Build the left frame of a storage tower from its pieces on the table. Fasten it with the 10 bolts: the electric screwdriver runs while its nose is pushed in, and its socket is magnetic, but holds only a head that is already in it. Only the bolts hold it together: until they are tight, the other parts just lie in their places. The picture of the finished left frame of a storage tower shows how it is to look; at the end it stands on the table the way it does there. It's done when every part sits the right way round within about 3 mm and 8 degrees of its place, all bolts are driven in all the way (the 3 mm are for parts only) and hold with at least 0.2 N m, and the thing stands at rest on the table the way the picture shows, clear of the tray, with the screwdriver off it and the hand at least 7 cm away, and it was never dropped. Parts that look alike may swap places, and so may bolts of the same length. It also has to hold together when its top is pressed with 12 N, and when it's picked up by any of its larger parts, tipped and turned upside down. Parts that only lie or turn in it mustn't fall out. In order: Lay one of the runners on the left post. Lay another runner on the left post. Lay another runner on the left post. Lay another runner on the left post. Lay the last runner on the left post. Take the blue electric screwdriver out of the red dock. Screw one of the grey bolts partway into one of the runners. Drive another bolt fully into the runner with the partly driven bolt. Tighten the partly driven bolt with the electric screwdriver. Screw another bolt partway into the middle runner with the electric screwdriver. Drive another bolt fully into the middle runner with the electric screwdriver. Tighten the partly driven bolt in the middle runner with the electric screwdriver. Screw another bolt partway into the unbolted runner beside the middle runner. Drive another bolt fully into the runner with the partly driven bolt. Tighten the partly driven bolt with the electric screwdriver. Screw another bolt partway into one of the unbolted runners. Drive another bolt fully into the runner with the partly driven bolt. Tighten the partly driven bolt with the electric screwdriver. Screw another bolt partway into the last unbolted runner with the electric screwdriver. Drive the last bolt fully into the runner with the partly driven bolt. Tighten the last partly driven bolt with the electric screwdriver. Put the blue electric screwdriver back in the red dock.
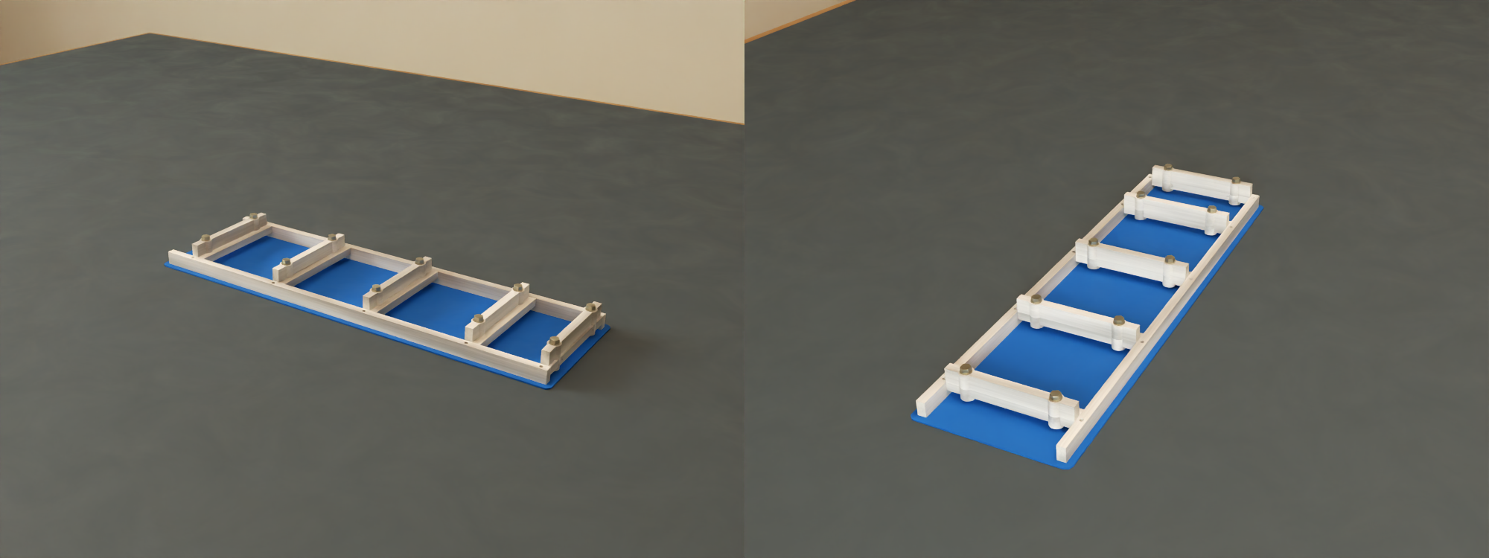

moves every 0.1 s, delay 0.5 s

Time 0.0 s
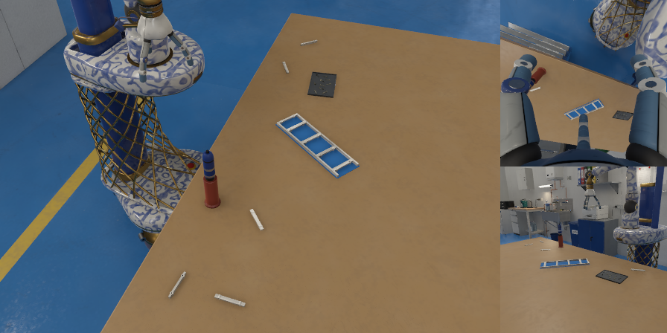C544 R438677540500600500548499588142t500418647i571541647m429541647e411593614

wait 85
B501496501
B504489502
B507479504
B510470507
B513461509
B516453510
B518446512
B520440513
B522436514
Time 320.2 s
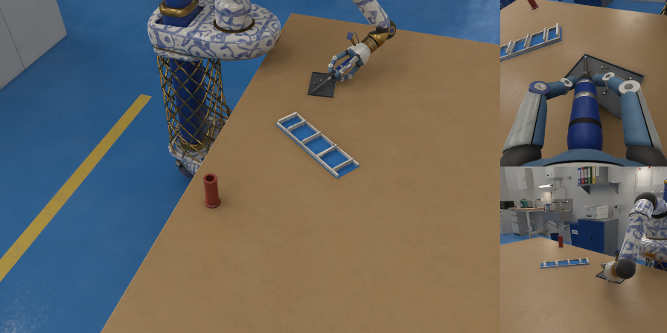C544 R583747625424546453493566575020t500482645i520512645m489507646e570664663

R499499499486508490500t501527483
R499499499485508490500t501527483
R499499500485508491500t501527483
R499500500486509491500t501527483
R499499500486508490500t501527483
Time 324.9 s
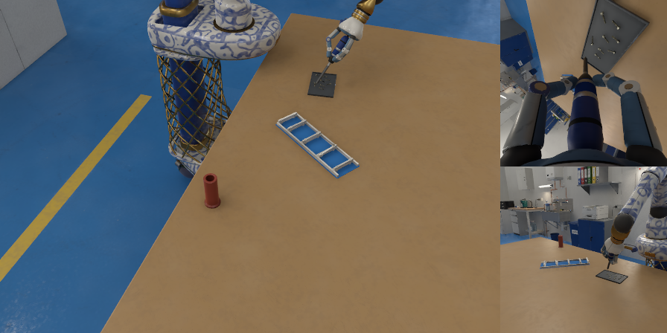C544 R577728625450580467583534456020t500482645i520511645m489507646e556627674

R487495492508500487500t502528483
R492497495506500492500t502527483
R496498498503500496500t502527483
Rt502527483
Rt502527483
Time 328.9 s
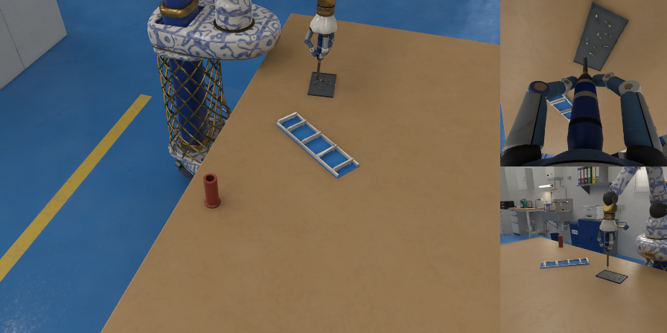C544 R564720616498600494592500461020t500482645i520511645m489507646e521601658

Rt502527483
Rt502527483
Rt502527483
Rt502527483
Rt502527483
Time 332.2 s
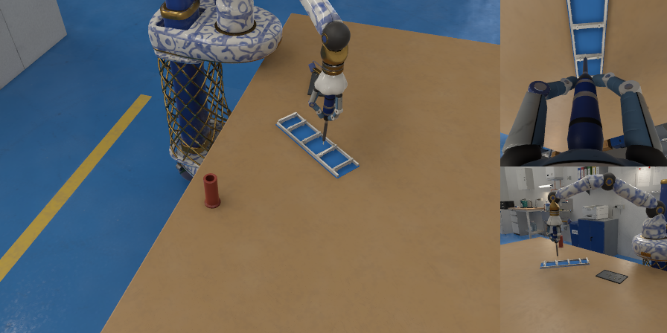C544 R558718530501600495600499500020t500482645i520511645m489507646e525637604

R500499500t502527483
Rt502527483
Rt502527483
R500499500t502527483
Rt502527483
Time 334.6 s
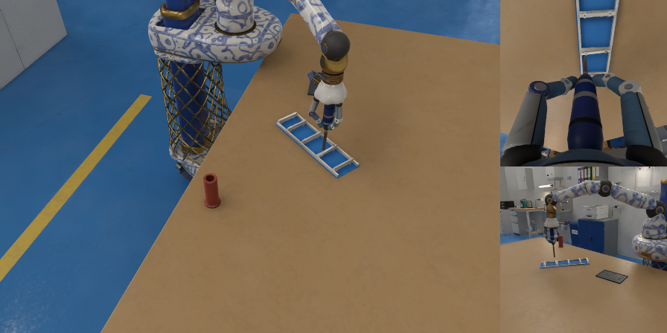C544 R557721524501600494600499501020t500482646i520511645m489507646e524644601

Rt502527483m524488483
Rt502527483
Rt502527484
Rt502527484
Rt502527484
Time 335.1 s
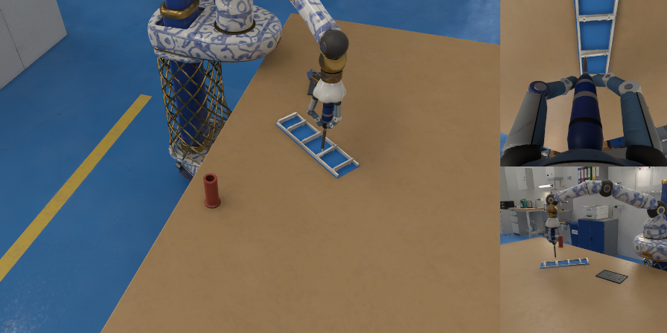C544 R556721525501600494600499501020t500482646i520511645m489507646e524644602

Rt502527483
Rt502527483
Rt502527483
Rt502527483
Rt502527483
Rt502527483
Rt502527483
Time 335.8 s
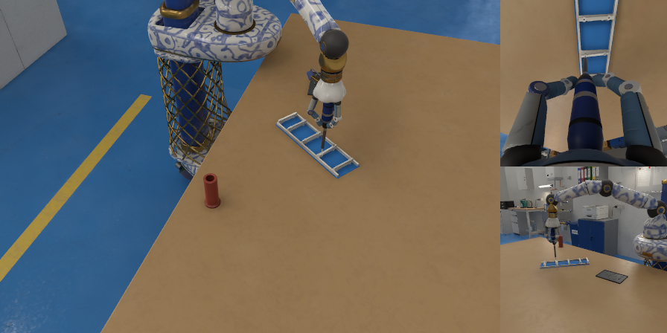C544 R556721525501600494600499501020t500482645i520511645m488507646e524644602

Rt502527483
Rt502527483
Rt502527483
Rt502527483
Rt502527483
R500500500t502527483
R500502500t502527483
R500504500t502527483
R500505501t502527483e500507500
R500504501t502527483
Rt502527483
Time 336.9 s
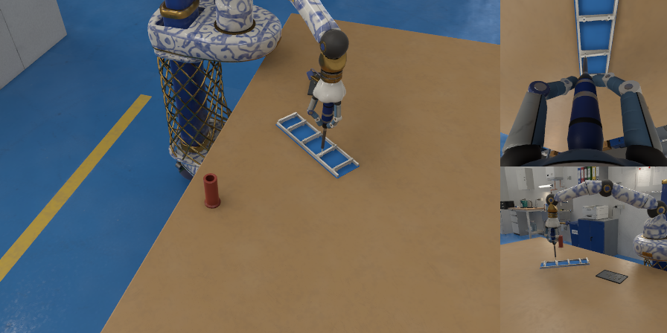C544 R556721525501600494600499501020t500482645i520511645m488507646e524644602

Rt502527483
Rt502527483
Rt502527483
Rt502527483
Rt502527483
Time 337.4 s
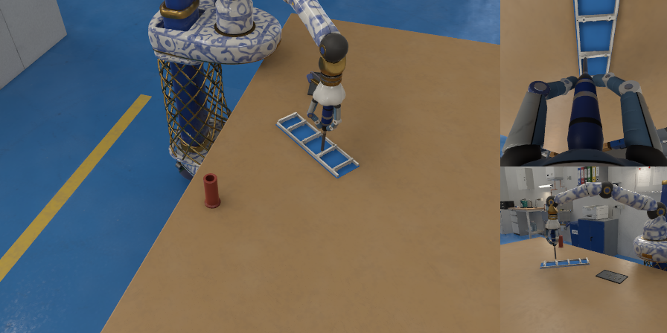C544 R556724525501600494600499501020t500482645i520511645m488507646e524647602

Rt502527483i466473468
Rt502527483
Rt502527483
Rt502527483
Rt502527483
Rt502527483
R498500501t502527483
R497502502t502527483
R498503502t502527483
R499503502t502527484
R500502501t502527484
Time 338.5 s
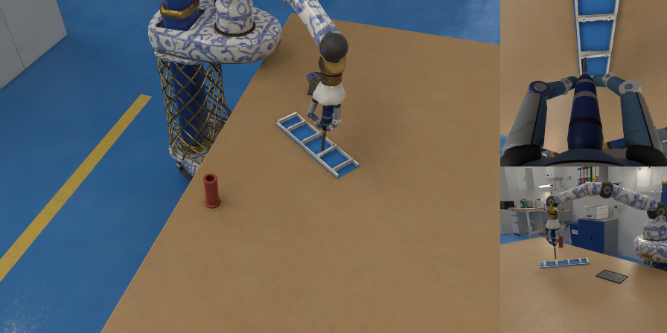C544 R557723525501600494600499501020t500482646i520511645m488507646e524646602

Rt502527483m524489483
R500500500t502527483
R501500500t502527483
R501501500t502527484
R501501501t502527484
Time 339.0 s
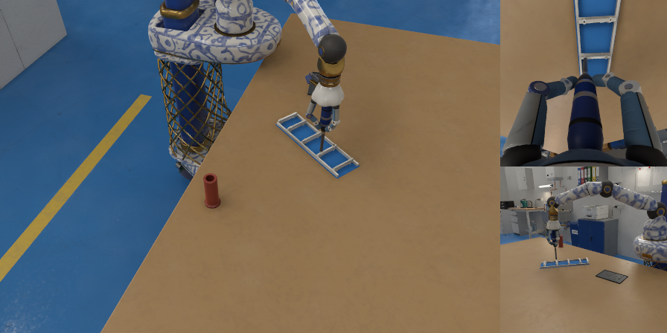C544 R556725526501600494600499501020t500482646i520511645m488507646e524645603

R500500502t502527483
R499500502t502527483
R498500501t502527483
R498500499t502527484
Rt502527484
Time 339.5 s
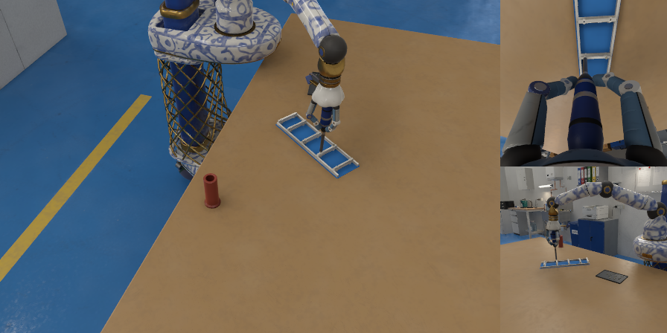C544 R556725526501600494600499501020t500482646i520511645m489507646e524646602

R499500498t502527483
R500500498t502527483
R501499498t502527483
R501500500t502527483
R502500501t502527484
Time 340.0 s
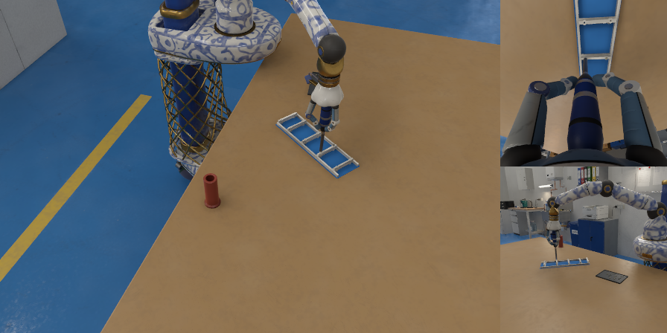C544 R556725526501600494600499501020t500482646i520511645m489507646e524645603

R501500501t502527484
R500499501t502527483
R499499501t502527483i465474468m523488484
Rt502527483
Rt502527484
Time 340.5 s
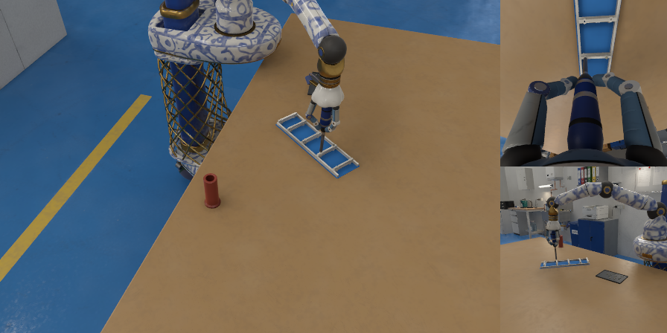C544 R556725526501600495600499501020t500482645i520511645m489507646e524646602

Rt502527483
Rt502527483e495501497
Rt502527483
Rt502527483
Rt502527484
Rt502527484
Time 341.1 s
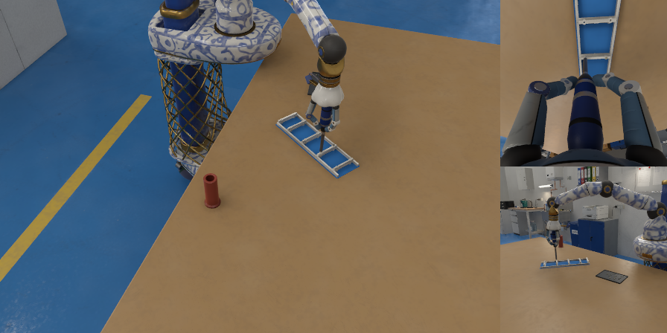C544 R556725526501600494600499501020t500482646i520511645m488507646e524645603

Rt502527483
Rt502527483
Rt502527483
Rt502527483
Rt502527483
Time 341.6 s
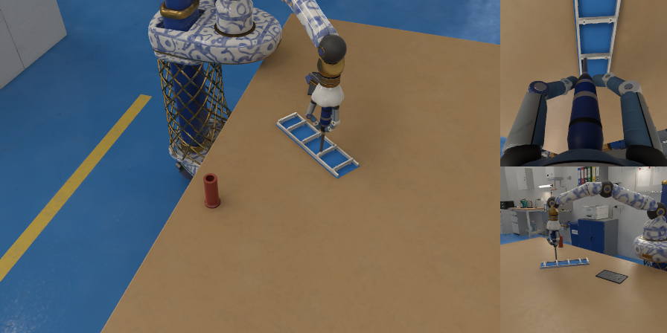C544 R556725526501600494600499501020t500482646i520511645m488507646e522646602

Rt502527483m523489484
Rt503527483
Rt503527483
Rt503527483
Rt503527483
Rt503527483
Rt503527483
Rt503527483
Rt503527483
Rt503527483
Rt503527483
Rt503527483
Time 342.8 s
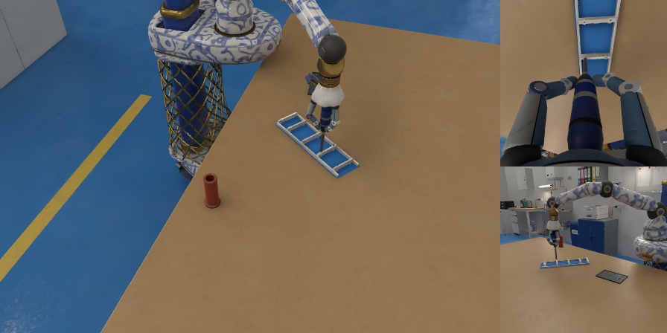C544 R556725526501600494600499501020t500482645i520511645m488507646e522646602

Rt503527483
Rt503527483
Rt503527483
Rt503527483
R500500500t503527483
R500502500t503527483
R500505500t503527483
R500507500t503527483i466473468e500508500
Rt503527483
Rt503527483
Rt503527483
Rt503527483
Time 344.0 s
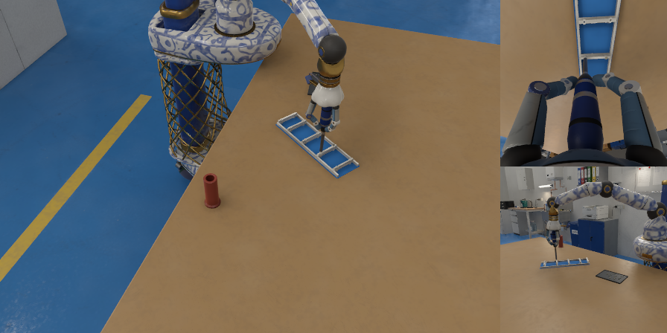C544 R556725526501600494600499501020t500482645i520511645m488507646e522646602

Rt503527483
Rt503527483
Rt503527483
Rt503527483
Rt503527484
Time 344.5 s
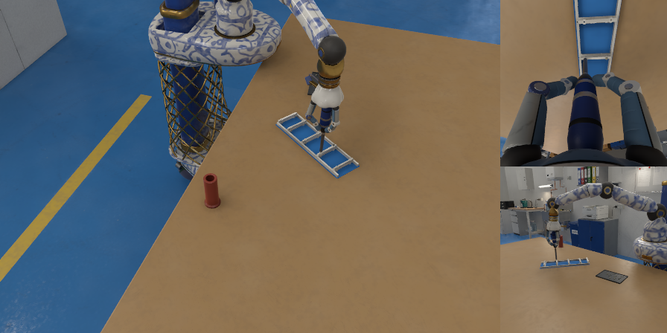C544 R556726526502600494600499501020t500482645i520511645m489507646e522648602

Rt503527484
Rt503527483
Rt503527483
Rt503527484
Rt503527484
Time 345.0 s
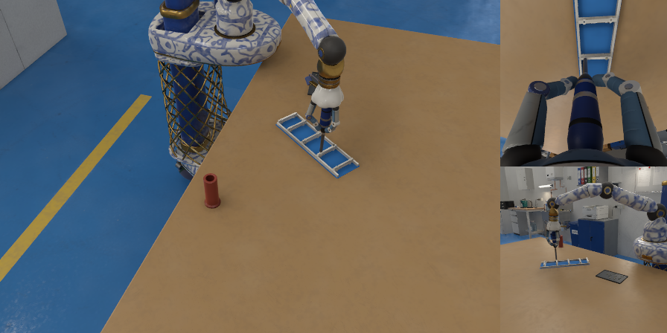C544 R556726526502600494600499501020t500482645i520511645m489507646e522648602

Rt503527484
Rt503527484
Rt503527484
Rt503527484
Rt503527484
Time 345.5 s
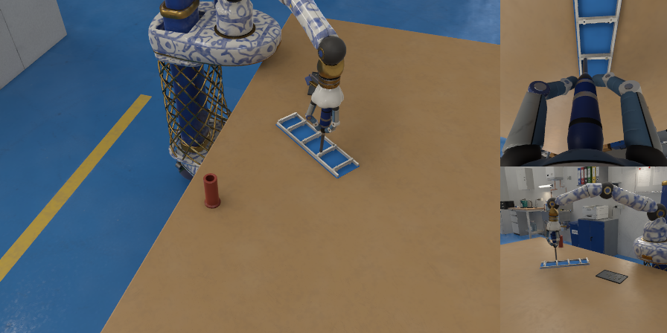C544 R556726526502600494600499501020t500482645i520511645m489507646e522648602

Rt503527484
Rt503527484
Rt503527483
Rt503527483
Rt503527484
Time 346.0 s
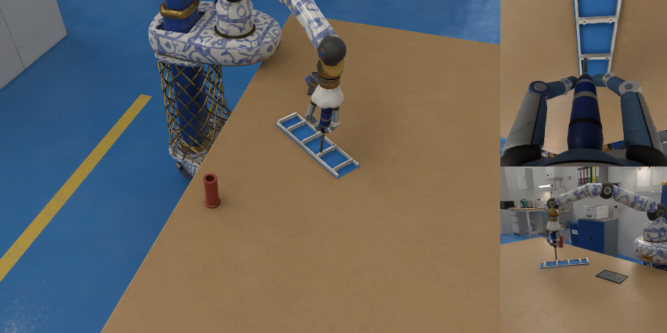C544 R556726526502600494600499501020t500482646i520511645m489507646e522648602

Rt503527484
Rt503527484
Rt503527483
Rt503527483i466473469
Rt503527483
Rt503527484
Rt503527484
Rt503527483
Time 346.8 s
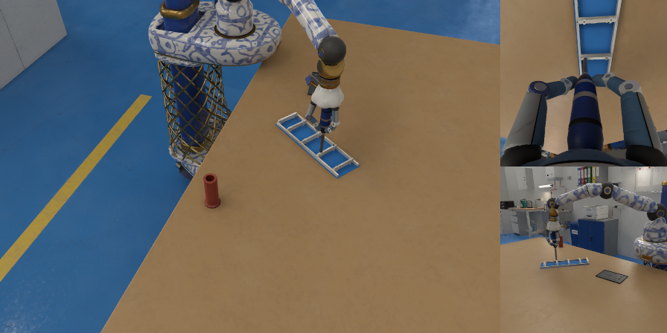C544 R556726526502600494600499501020t500482645i520511645m489507646e522648602

Rt503527483
Rt503527483
Rt503527483
Rt503527483
Rt503527483
Rt503527483
R500504500t503527483
R500506500t503527483
R500508500t503527483
R500508500t503527483
R500508500t503527483
R500509500t503527483
R500510500t503527483
R500510500t503527483
R500511500t500528482i465480474m532481470
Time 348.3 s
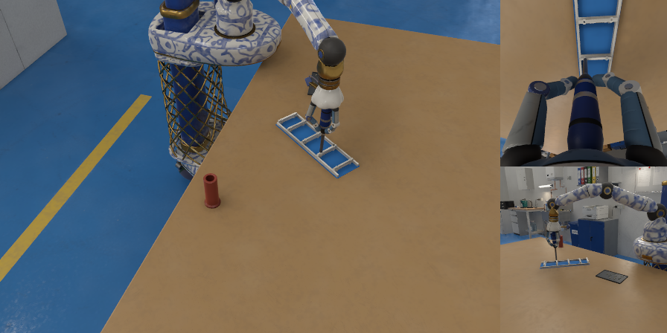C544 R556727526502600494600499501020t500482645i520511645m489507646e522648602

hold
Rm532482471
hold
R500511500
hold
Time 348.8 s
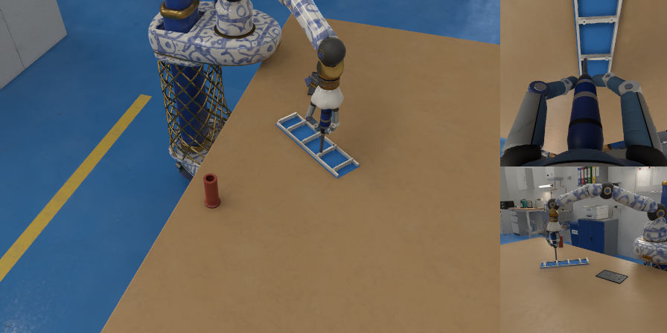C544 R556727526502600494600498501019t500482645i520511645m489507646e522648602

hold
hold
R501511500
hold
R500511499
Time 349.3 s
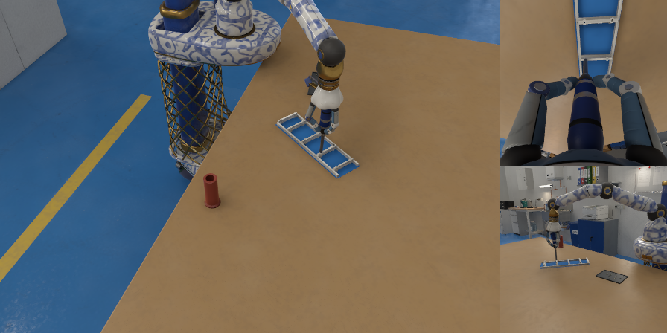C544 R556728526502600494600499501019t500483645i519513645m488506645e522648602

hold
R500511500
hold
R501511500
hold
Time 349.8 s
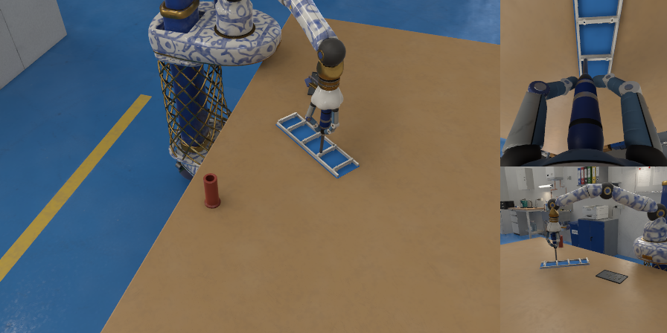C544 R556728526501600494600499501019t500483645i519513645m488506645e522648602

hold
R500512501
Rt500527483
Rm525477473
hold
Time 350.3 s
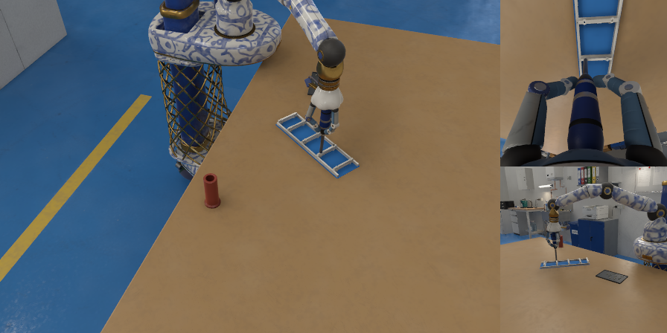C544 R556728526502600494600499502019t500483645i520512645m489507645e522648602

hold
hold
hold
R500511500m529480472
hold
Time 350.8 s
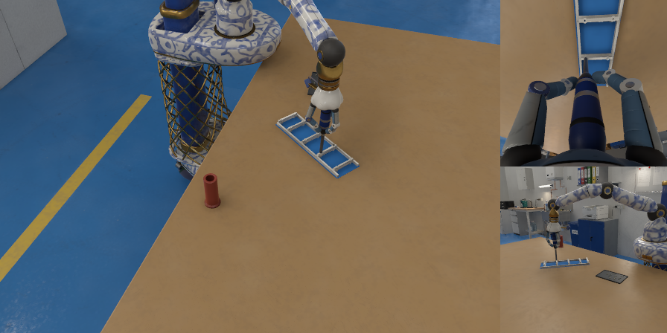C544 R556728526502600493600498502020t500483645i524509645m493510645e522648602

hold
hold
hold
hold
hold
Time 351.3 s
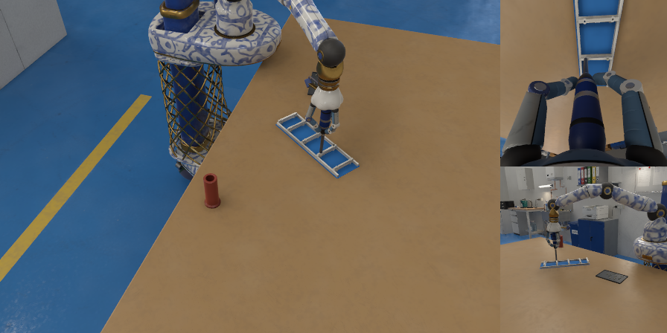C544 R556728526502600494600498502019t500483645i523511645m491508645e522648602

Re497503497
hold
hold
hold
hold
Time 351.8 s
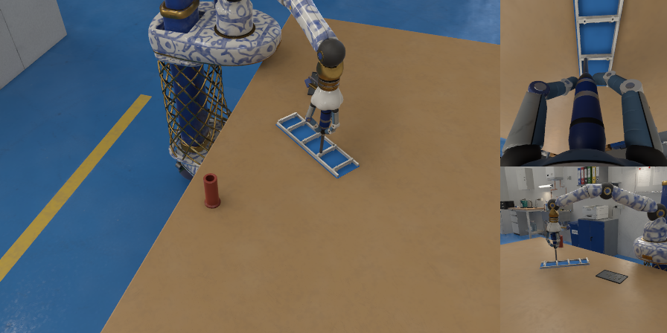C544 R556728526502600494600498502019t500483645i523511645m491508645e522648602

hold
hold
R500510501
R500506501
R500504501
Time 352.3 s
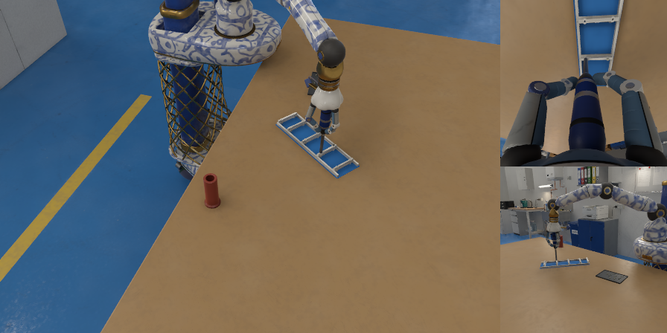C544 R556728526502600494600498502019t500483645i523511645m491508645e521648601

R501501501
R501500501
hold
R500503500
hold
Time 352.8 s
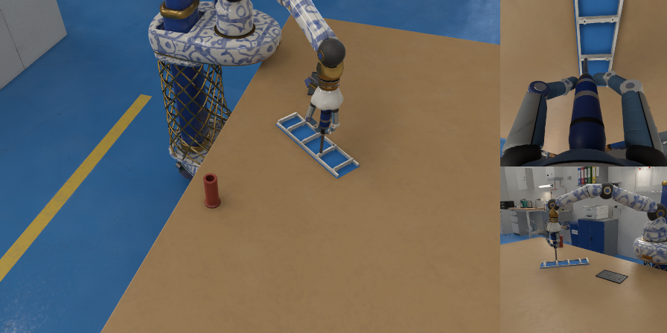C544 R556728526502600494600498502019t500483645i523511645m491508645e521648601

hold
hold
hold
R501502501
R504502503498500504500
